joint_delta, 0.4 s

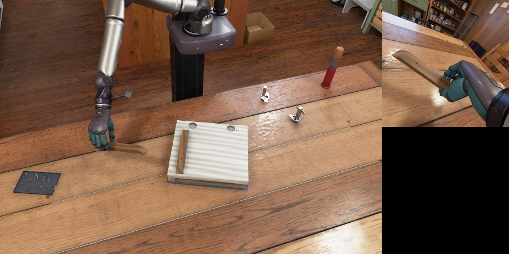R joints 83 70 43 76 1 9 -42, 504 -496 102, 27 8 -96, 83 -52 19, 23, tips 16 30 124, 21 68 125, 4 67 125, -12 66 121, -27 65 109. Torso joints 705. Base. Camera 1367 -459 1087, -64 21 -74, 30 95 1

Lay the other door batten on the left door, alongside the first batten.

R486423482664619316621485t500518494i499489497m500495498r500497499l500500500 B500500500
